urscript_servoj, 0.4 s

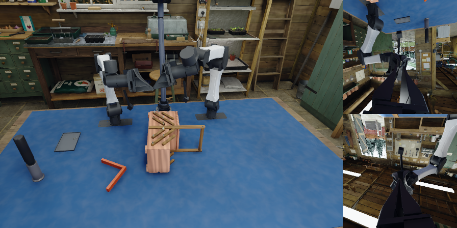R joints 15 -43 141 -22 31 -3, 272 -92 322, 25 96 13, -93 28 -26, 1. L joints 43 1 81 40 34 -43, 276 -67 332, -21 -93 -30, 92 -29 26, 15. Camera 1113 -134 744, -82 14 -55, 15 99 2
servoj([0.2651, -0.7512, 2.4567, -0.3850, 0.5352, -0.0469]) # right
rq_move(250) # right
servoj([0.7429, 0.0200, 1.4130, 0.6945, 0.5933, -0.7504]) # left
rq_move(204) # left

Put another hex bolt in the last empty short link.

rq_move(255) # right
servoj([0.7457, 0.0210, 1.4143, 0.6859, 0.5975, -0.7451]) # left
rq_move(226) # left
